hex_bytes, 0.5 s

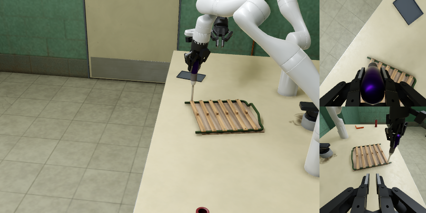R 326 635 1847, -10 56 -83, -99 0 12, 15. L 182 680 1637, -11 98 18, 86 0 51, 36. Camera 884, 1 48 88, 100 -3 0

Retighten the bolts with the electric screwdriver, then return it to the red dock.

800800800800800800D307D7801853800800800FFF
